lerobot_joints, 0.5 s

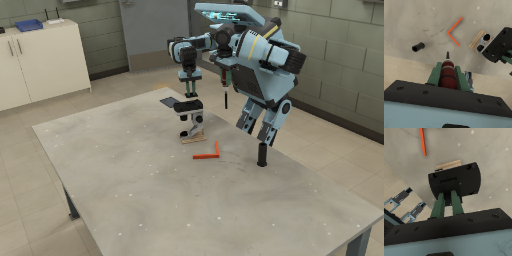R joints 118 1 -83 78 92 -98 7, 485 62 264, 0 0 -100, 94 -33 0, 17. L joints 138 57 -87 107 -70 108 -126, 438 298 384, -1 0 -100, 0 -100 0, 31. Torso joints 428. Base. Camera 1371 1522 983, -45 -75 -48, -84 54 -6
{"right_j1.pos": 118.1, "right_j2.pos": 1.1, "right_j3.pos": -82.5, "right_j4.pos": 78.2, "right_j5.pos": 92.3, "right_j6.pos": -98.1, "right_j7.pos": 7.1, "right_grip.pos": 15, "left_j1.pos": 138.2, "left_j2.pos": 57.1, "left_j3.pos": -86.6, "left_j4.pos": 107.3, "left_j5.pos": -69.6, "left_j6.pos": 108.2, "left_j7.pos": -125.9, "left_grip.pos": 28, "t1.pos": 428.2, "forward.pos": 0.0, "left.pos": 0.0, "turn_left.pos": 0.0}

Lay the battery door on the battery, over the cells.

{"right_j1.pos": 116.3, "right_j2.pos": 1.0, "right_j3.pos": -83.6, "right_j4.pos": 77.8, "right_j5.pos": 90.7, "right_j6.pos": -96.6, "right_j7.pos": 6.6, "right_grip.pos": 11, "left_j1.pos": 138.3, "left_j2.pos": 57.1, "left_j3.pos": -86.6, "left_j4.pos": 107.3, "left_j5.pos": -69.5, "left_j6.pos": 108.2, "left_j7.pos": -125.9, "left_grip.pos": 19, "t1.pos": 428.2, "forward.pos": 0.0, "left.pos": -0.3, "turn_left.pos": 0.0}
